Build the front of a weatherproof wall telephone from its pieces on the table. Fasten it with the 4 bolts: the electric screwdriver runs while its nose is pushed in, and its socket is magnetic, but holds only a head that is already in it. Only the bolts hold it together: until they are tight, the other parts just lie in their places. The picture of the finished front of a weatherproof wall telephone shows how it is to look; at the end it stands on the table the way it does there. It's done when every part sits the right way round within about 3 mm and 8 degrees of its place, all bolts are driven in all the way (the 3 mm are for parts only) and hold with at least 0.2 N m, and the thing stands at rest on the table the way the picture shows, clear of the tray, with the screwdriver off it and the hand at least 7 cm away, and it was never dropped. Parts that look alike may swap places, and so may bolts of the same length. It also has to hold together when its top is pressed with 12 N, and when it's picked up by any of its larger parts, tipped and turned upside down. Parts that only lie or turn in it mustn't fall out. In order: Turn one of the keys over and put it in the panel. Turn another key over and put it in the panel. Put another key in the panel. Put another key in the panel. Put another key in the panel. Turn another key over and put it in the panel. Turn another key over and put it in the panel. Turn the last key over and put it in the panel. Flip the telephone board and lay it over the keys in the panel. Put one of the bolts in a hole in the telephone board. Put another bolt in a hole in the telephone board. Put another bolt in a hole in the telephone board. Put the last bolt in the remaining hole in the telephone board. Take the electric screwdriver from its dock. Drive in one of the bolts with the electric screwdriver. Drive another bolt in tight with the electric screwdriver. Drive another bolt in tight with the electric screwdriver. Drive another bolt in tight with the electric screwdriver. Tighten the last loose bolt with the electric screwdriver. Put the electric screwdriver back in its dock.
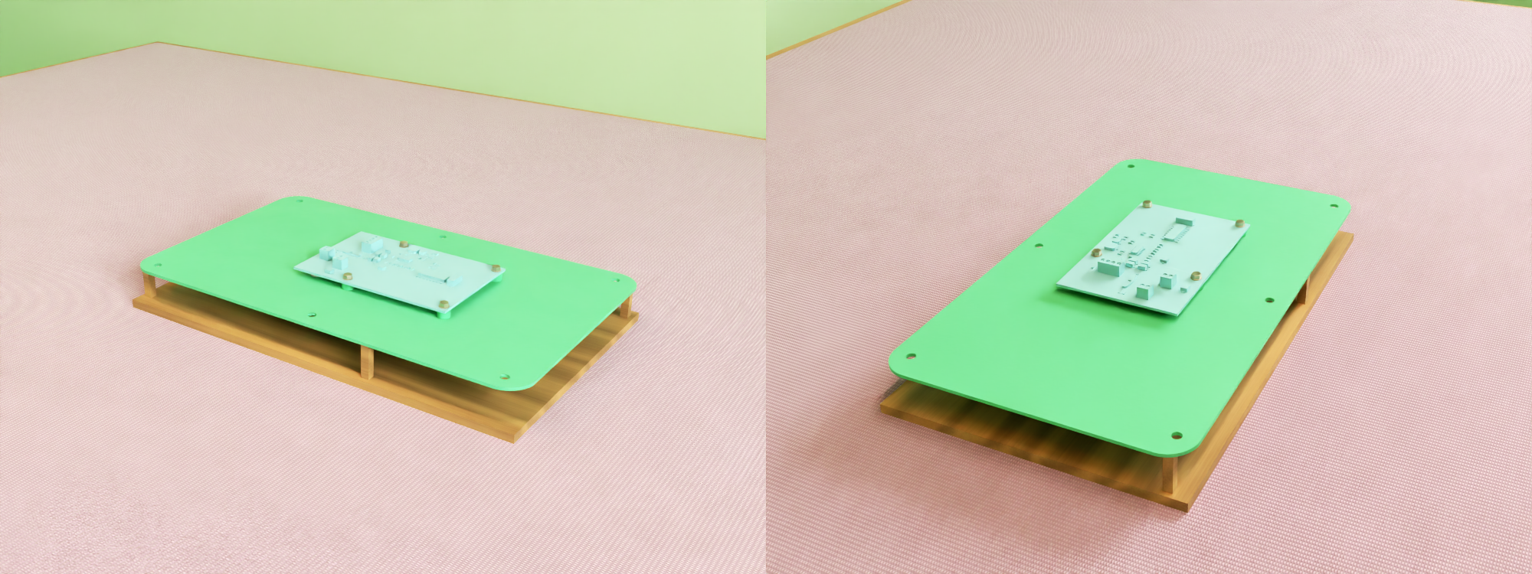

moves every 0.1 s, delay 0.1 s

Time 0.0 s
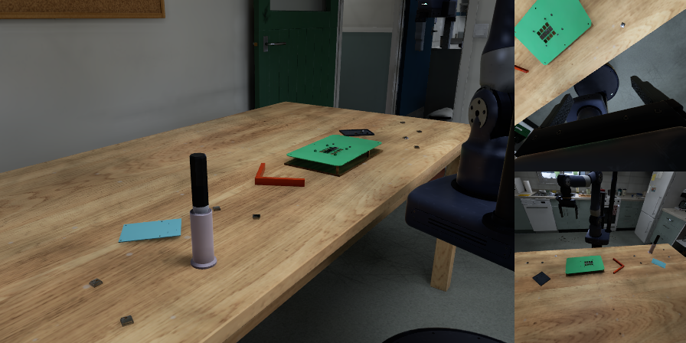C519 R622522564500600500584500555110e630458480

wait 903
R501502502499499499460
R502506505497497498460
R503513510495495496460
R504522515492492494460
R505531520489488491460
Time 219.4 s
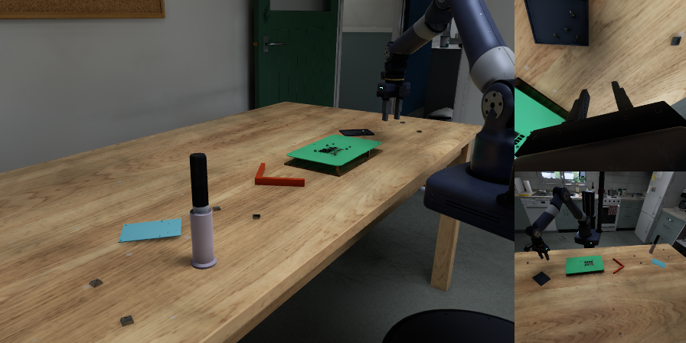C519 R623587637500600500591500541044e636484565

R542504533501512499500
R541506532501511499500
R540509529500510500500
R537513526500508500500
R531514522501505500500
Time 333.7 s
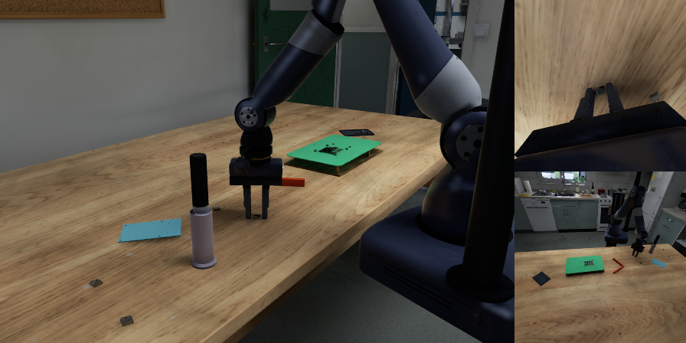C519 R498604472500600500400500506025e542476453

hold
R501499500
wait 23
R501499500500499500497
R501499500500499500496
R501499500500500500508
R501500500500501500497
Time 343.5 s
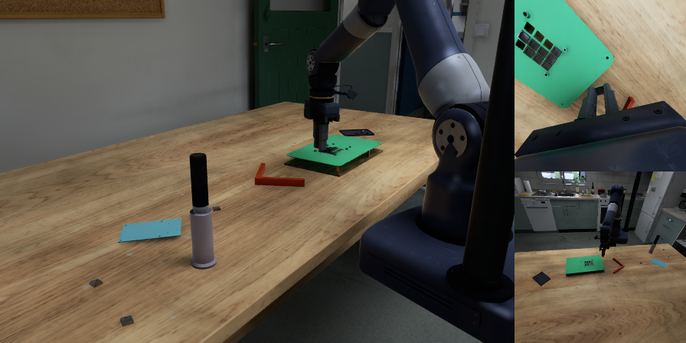C519 R545587547500600499529499404016e570477483

R519501530500550500500
R519502531500547500500
R519506531501538500500
R519510531501529499500
R516512527500517500500
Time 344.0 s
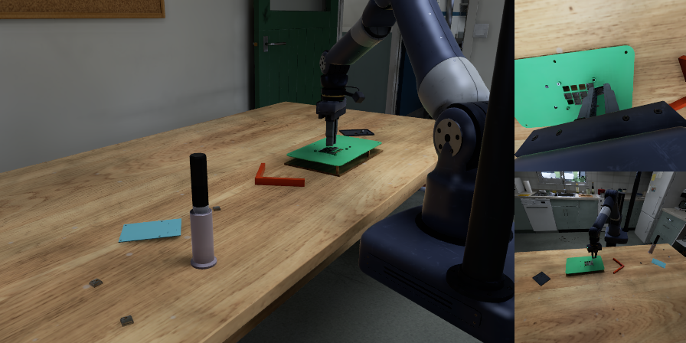C519 R557590566500600499444499417016e575487496

R512513521500508500500
R508510513
R504507506
R502503502
R501501500501500500500
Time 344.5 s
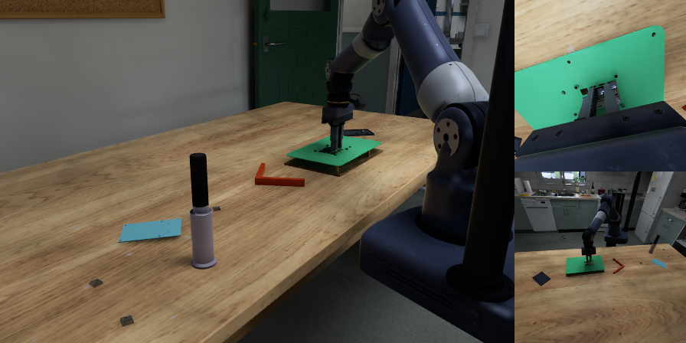C519 R560595572500600499438499421016e577493502

hold
hold
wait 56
R500499499
R498500497
R498501496
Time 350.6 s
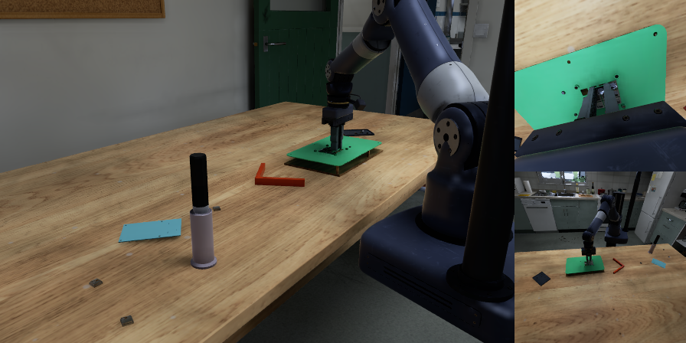C519 R560595572500600499438500421016e576493502

R499502497
R500502498
R500502498
hold
hold
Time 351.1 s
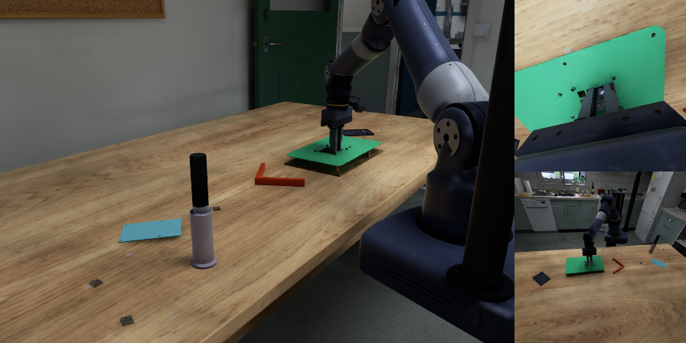C519 R560596571500600499438500421016e576493502

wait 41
R501500500
hold
hold
hold
hold
hold
hold
hold
hold
hold
hold
hold
hold
hold
hold
hold
hold
hold
hold
hold
hold
hold
hold
hold
hold
hold
hold
hold
hold
hold
hold
hold
hold
hold
hold
hold
hold
hold
hold
hold
R501499499500500500505
hold
hold
hold
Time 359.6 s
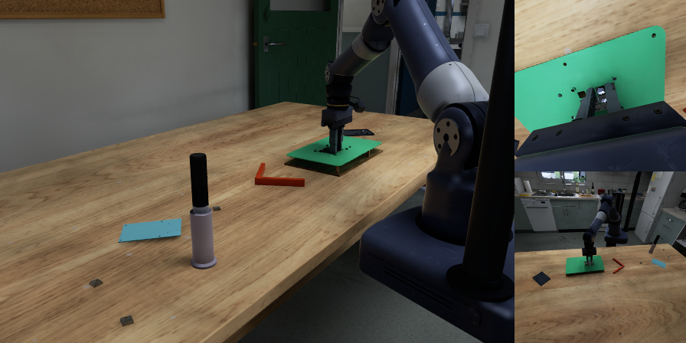C519 R560596571500600499438499421021e576493502

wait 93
R500497499
R499492497501499501500
R495486493502498502500
R489481487502496503529
R482478480503494505500
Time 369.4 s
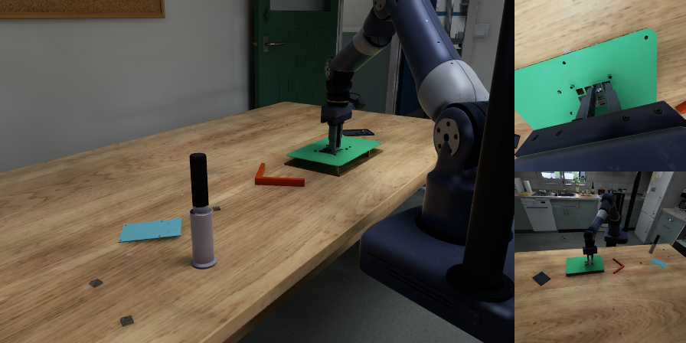C519 R557591568497600501441499419022e576488498

R476479474505492508500
R472483468506490510500
R468488463506488511500
R465495461505487512500
R464500461505487513500
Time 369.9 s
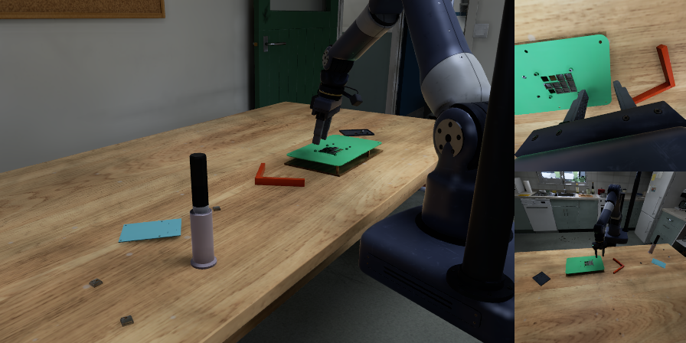C519 R542584553481598509456500410050e575477485

R463501462505487513500
R464500463504487513500
R464501462503486514500
R463502462502486514500
R463503463501487514500
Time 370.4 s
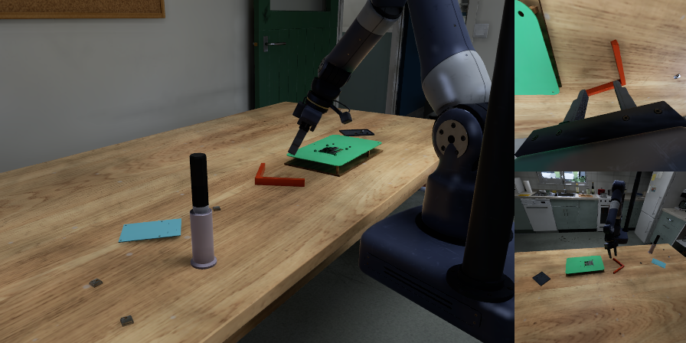C519 R520585531453588508482500402050e572471474

R463503462501486515500
R464502460501486515500
R465502460500486514500
R465502460498486514500
R464503461498487515500
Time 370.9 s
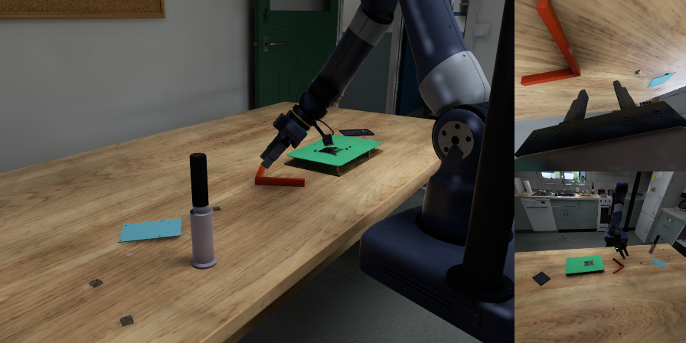C519 R499587510432573494508500400050e565473474

R464504463498488514500
R465506464497489513500
R468509468497491512500
R472513473497494510500
R478515479497497508500
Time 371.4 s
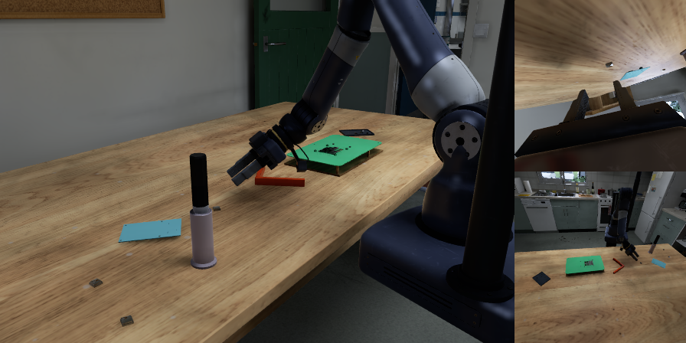C519 R481591492420556479525500403050e552482478

R484515484498499506500
R490511489
R495507494500500502500
R499503497
hold
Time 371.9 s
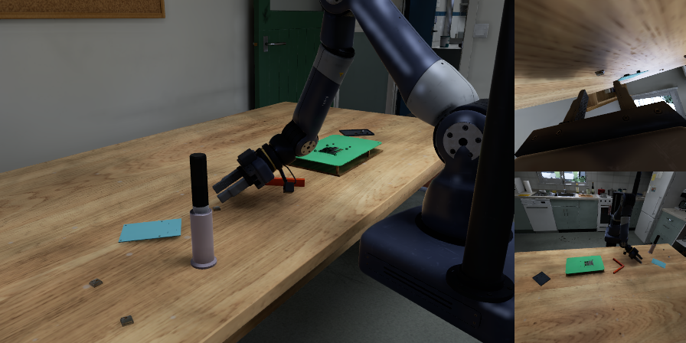C519 R475597487417551478526500403050e545488480

hold
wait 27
R501500500500500500477
R500504499499499500500
R499507497
R500509496500498501500
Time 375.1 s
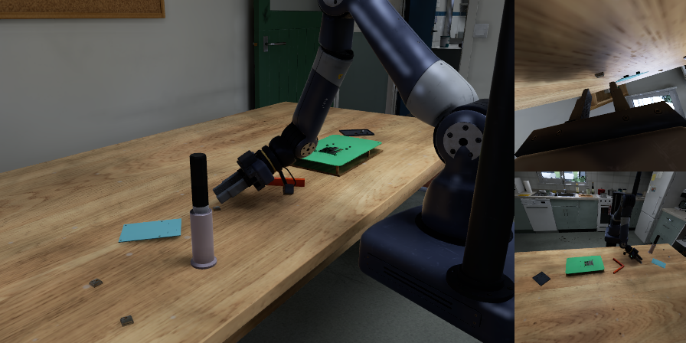C519 R475599487417551476527499404028e544490481

R500509496
R500506497500499500500
R501502498
hold
hold
hold
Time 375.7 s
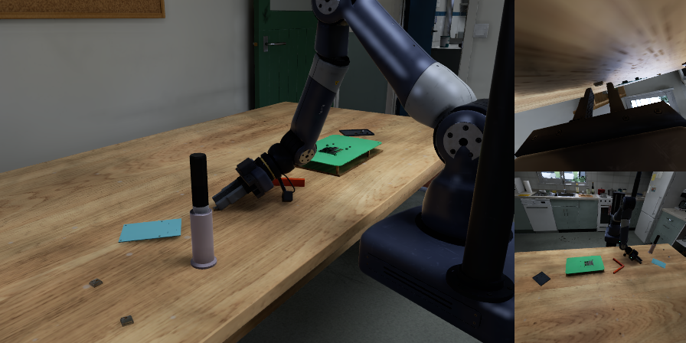C519 R475602485417550475529499404027e542492482

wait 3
R501501500
R501502500
R501502500
R501502500
R501502500
R500502500
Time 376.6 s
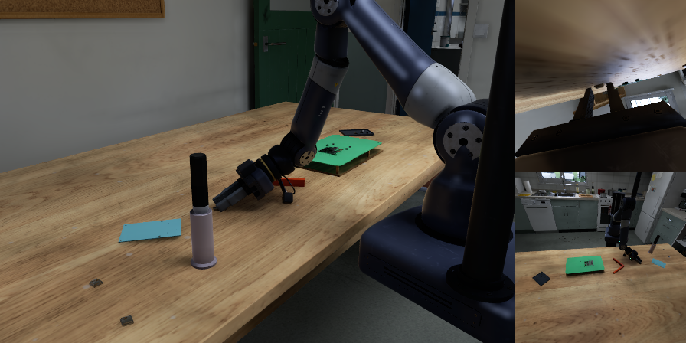C519 R475603485417550475529499404027e541493482

R501499500
hold
hold
hold
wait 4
R500499499500500500497
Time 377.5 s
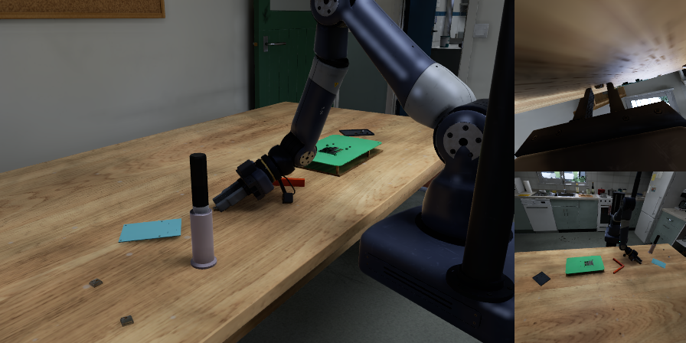C519 R475603485417550475529499404027e542493482

R500499499500500500508
R501499500500500500497
hold
R501500500500500500497
hold
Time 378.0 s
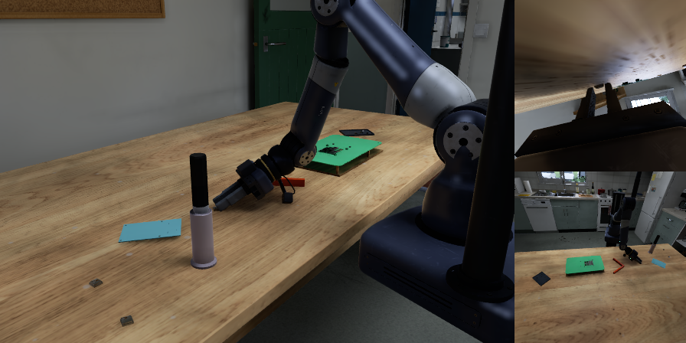C519 R475603485417550475529499404018e542493482

R501499500500500500497
hold
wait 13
R501497500
R501493500
R502489500
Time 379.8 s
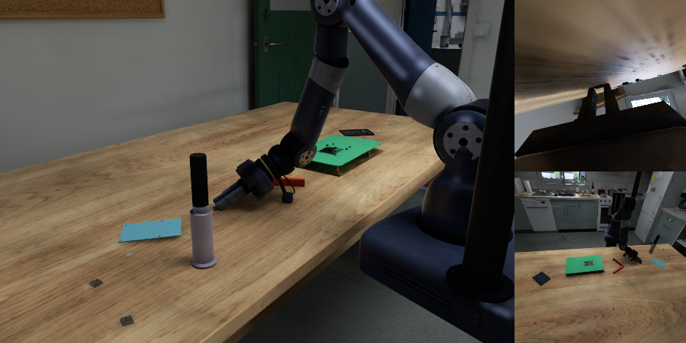C519 R475602485418551475529499404016e542492482

R504484502501499499500
R507477506501496498500
R510472510502493496500
R514469516503490493500
R518470522504486491500
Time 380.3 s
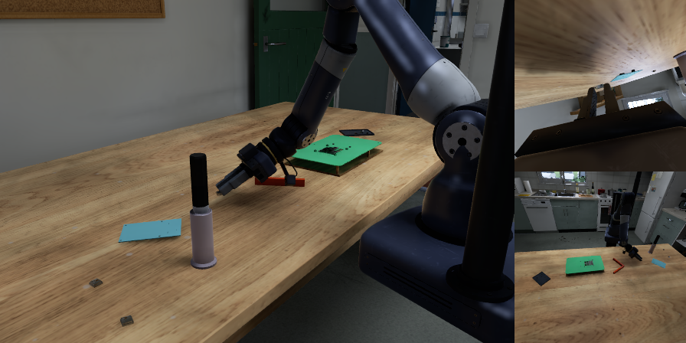C519 R478593488421554471534500406016e549484479

R524474528505483490500
R529481533507480489500
R533490537508477489500
R535497539509475489500
R535501539510475490500
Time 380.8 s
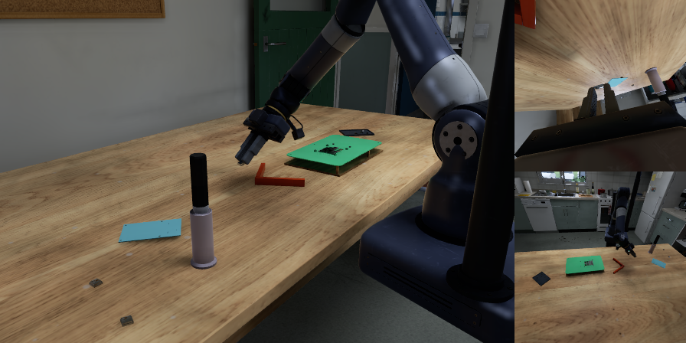C519 R491581504445571455563500423016e558480481

R535501539512474491500
R536501539513474492500
R537501539513474493500
R538502539513474495500
R537502538514474496500
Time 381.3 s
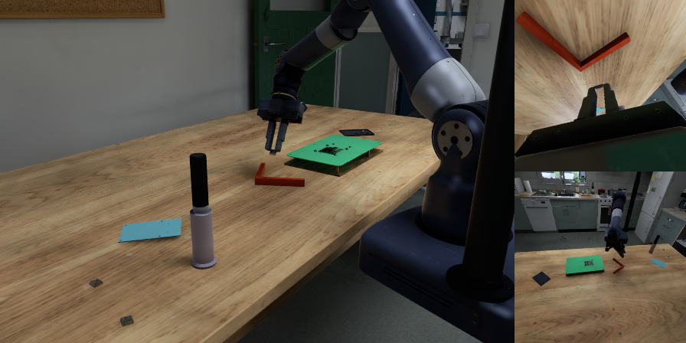C519 R514581528484589457594500465016e560487490

R537503539514474497500
R537503540514474499500
R538502541515474501500
R538501540515474502500
R538501540514474503500
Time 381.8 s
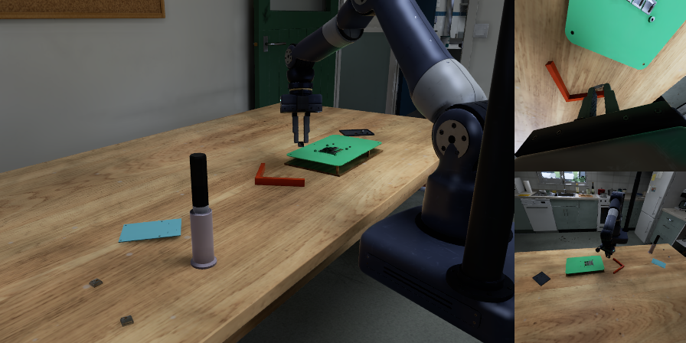C519 R535582550502598480599500512016e566487493

R537502540514474504500
R536501541514474506500
R535501542513474507500
R533501542513475508500
R532503540513477510500
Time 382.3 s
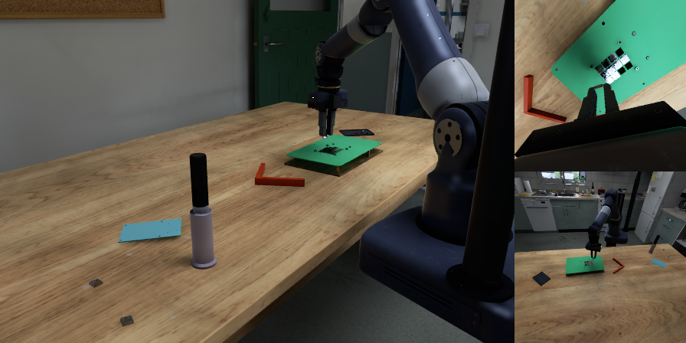C519 R555583572496600505582500557016e578486496

R530506535513480512500
R527511530514485515500
R522515526515491518500
R518517521515495518500
R514515516514498517500
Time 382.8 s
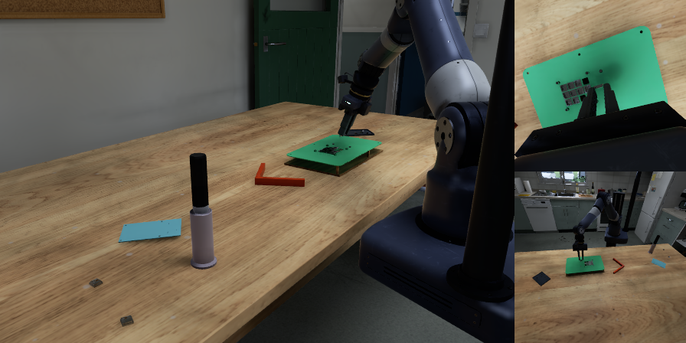C519 R569588588470592524563500577016e590490501

R510513511511500515500
R506510507507501510500
R503506504505500506500
hold
hold
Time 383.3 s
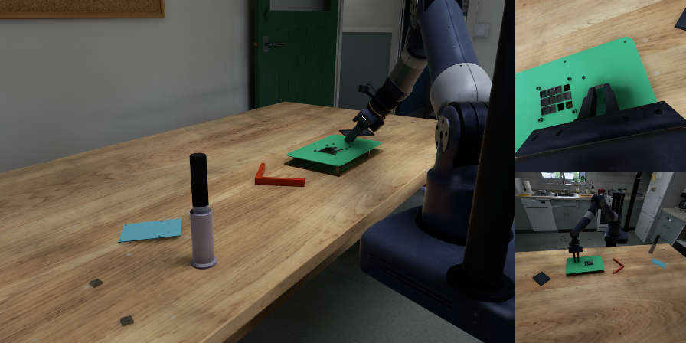C519 R574594594450577540562500579016e599496506

hold
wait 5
R501500500
R501501500
R500501500
R500501500
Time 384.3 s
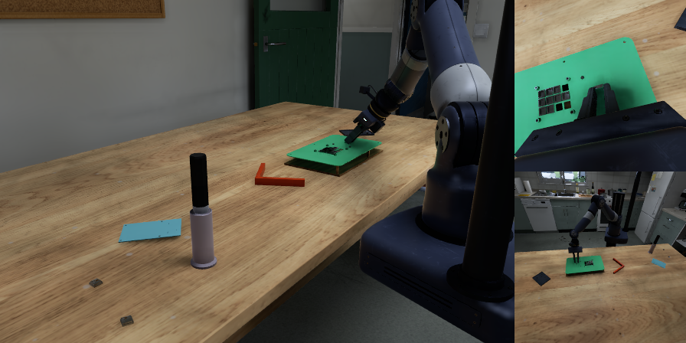C519 R574595594450577540562500579016e599496506

R500501499
R501501499
R500499499
hold
hold
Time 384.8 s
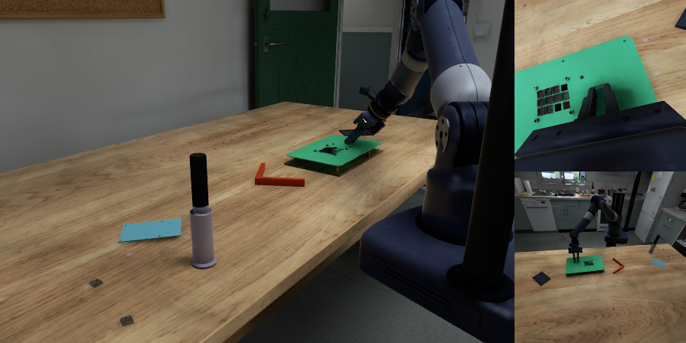C519 R574595594450577540562500579016e599497506

hold
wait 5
R501499499500500500514
hold
R500499500
hold
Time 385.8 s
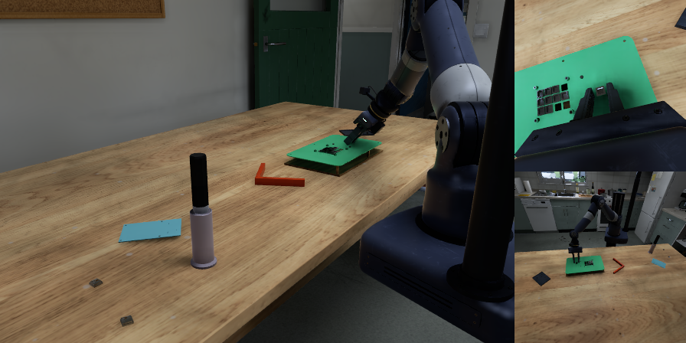C519 R574595595450577540562500579030e599497506

hold
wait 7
R500498499499500499505
R500497499497500496500
R500496499494500491500
R500495499490500486500
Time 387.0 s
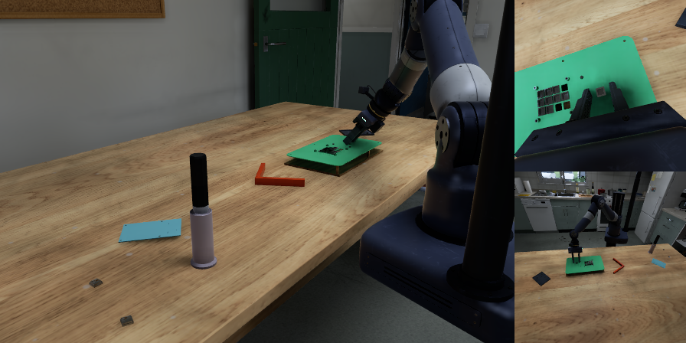C519 R574595595453580537562500579035e597496506

R501495499486500482500
R502496499483500478500
R502497499483500477500
R502497498485501479503
R502498498489501484500
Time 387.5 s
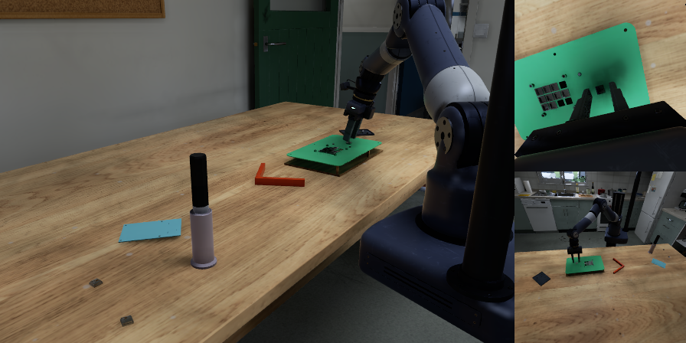C519 R575593594486598511562500579035e587504511

R502499498492500489496
R501499498495500493500
hold
hold
hold
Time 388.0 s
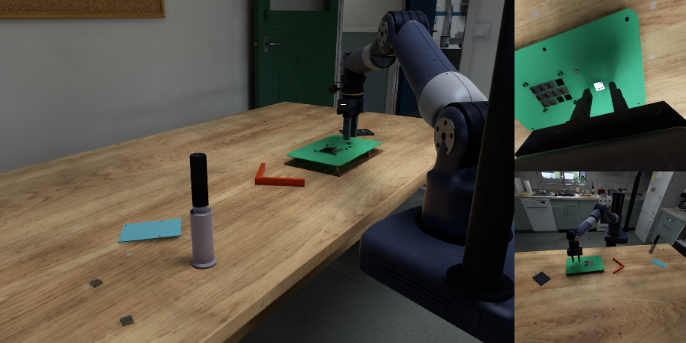C519 R575592594501600500562499578034e584509513

hold
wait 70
R501499499500500500491
R500501499500499500500
R500504499
R500506499500499500500
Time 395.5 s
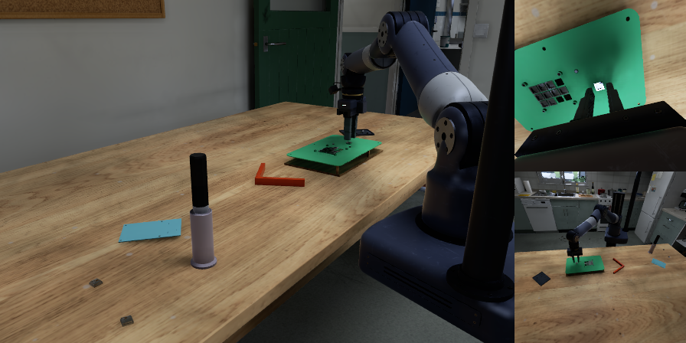C519 R575593594501600500561499579025e584510514

R501506498
R501503498500499500500
hold
hold
hold
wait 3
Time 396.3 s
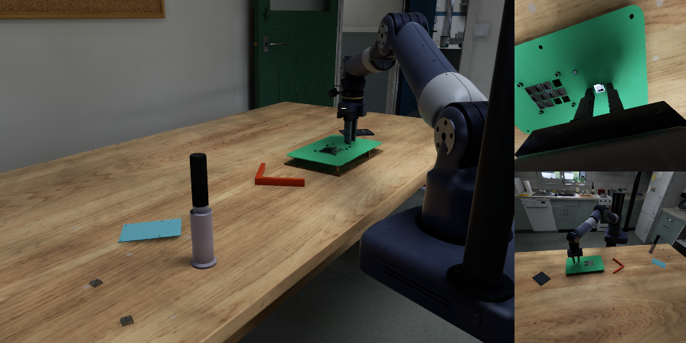C519 R575595594501600500560500580025e584510514

R500500499
hold
R500501500
R500502500
R500502499
R500501499
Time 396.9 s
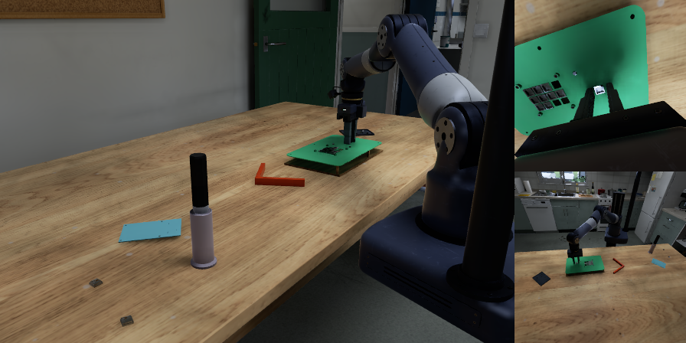C519 R575596594501600500560500580025e584511514

R500501499
R501501499
R501501499
R501501499
R500499499
hold
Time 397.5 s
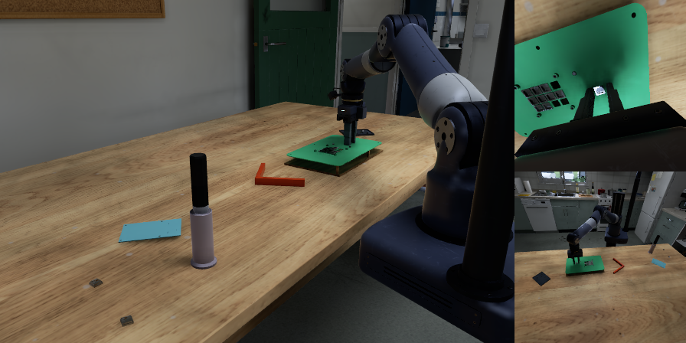C519 R575597594501600500560500580025e584511514

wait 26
R501498499
R501497499
R501496499
R500497499
hold
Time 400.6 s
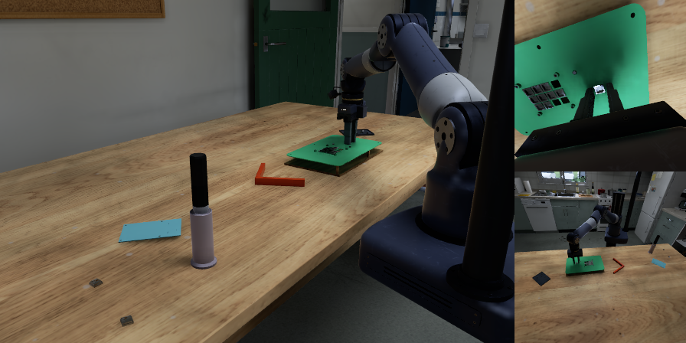C519 R575596594501600500560499580025e584511514

hold
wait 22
R501499499500500501497
R500499499500500501508
R500499499500500500497
hold
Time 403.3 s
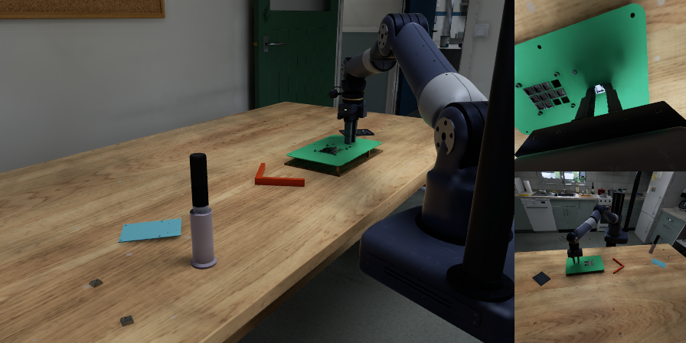C519 R575596594500600500560500580023e584511514

R501499499500500500497
hold
R500499500500500500497
hold
R500499499
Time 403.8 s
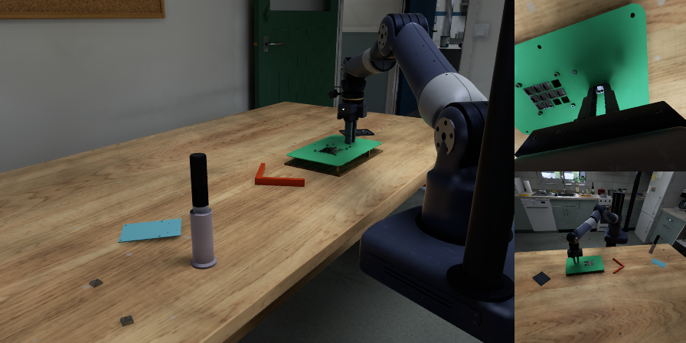C519 R575596594500600500560500580016e584511514

hold
hold
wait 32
R500498499
R500497499
R500494498501505500500
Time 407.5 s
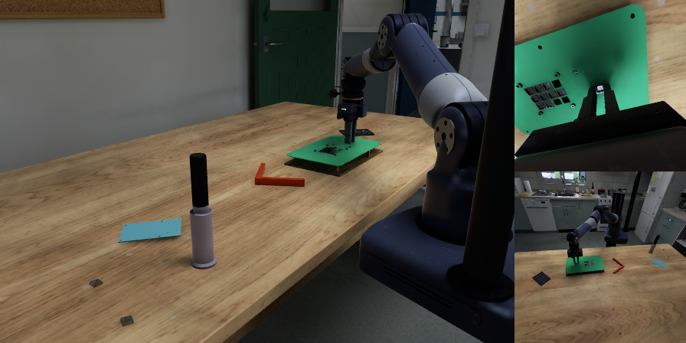C519 R575596594500600500560500580016e584511514

R498492497501512500500
R496490495500522500500
R495490492500531500500
R494491490500540500500
R494494490500546500500
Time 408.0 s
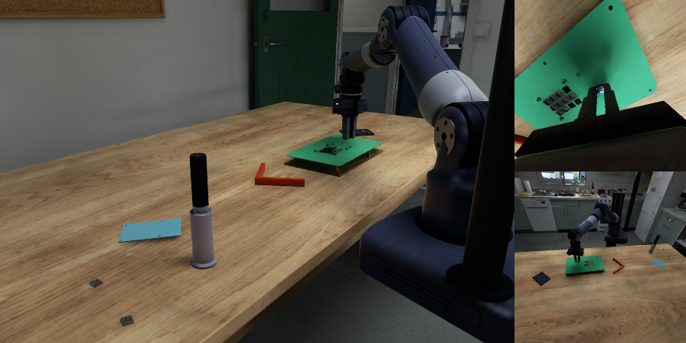C519 R573591591501600500591499542016e583505511

R494496491500549500500
R494498490500551500500
R494499490500551501500
R494499490500550501500
R493499491500551500500
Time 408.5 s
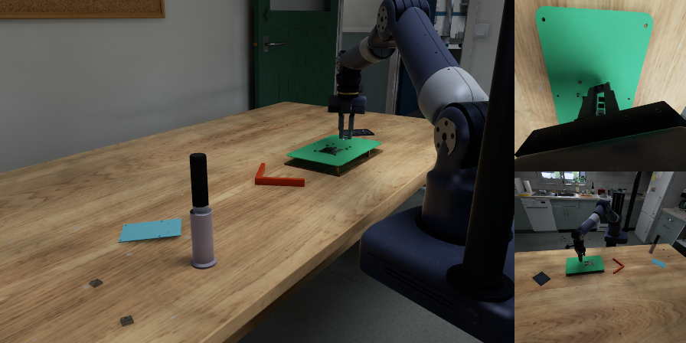C519 R569591586500600500587500451016e581501508

R493499491500551500500
R494499492500551500500
R496499492500551500500
R496499492500551500500
R495499491500550500500
